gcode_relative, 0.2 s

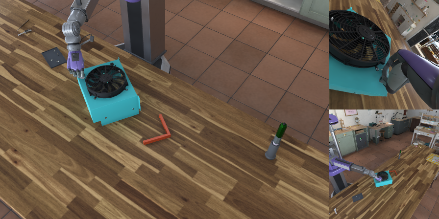R 718 355 138, 0 0 -100, 70 71 0, 0, tips 18 43 103, 20 51 102, 7 33 70, -8 29 64, -17 31 56. Base. Camera 1449 1380 1344, -51 -37 -77, -59 81 0

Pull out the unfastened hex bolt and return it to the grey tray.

G91 G1 X-1.5 Y-6.2 Z10.7 A0.8 B-0.3 C-1.0 S0.0
